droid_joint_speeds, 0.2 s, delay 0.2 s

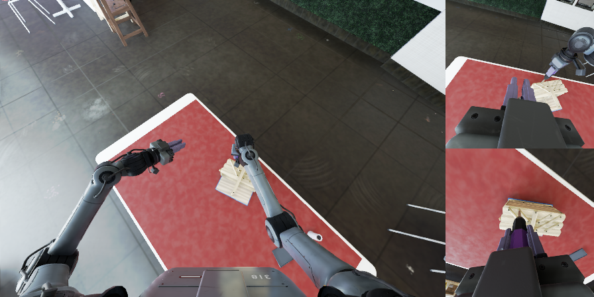R joints 13 -5 -19 78 8 -91 19, 485 -94 306, 0 1 -100, -13 -99 -1, 31. L joints -4 45 -9 118 -43 -16 46, 480 190 504, 60 -60 -53, -71 -71 0, 13. Torso joints 778. Base. Head 0 69. Camera 216 0 1125, 36 0 -93, 0 -100 0

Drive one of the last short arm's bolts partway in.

[0.00, 0.00, 0.00, -0.02, 0.00, 0.02, 0.00, 0.77, 0.00, 0.00, 0.00, 0.00, 0.00, 0.00, 0.00, 0.86, 0.000, 0.000, 0.000, 0.00, 0.00, 0.00]
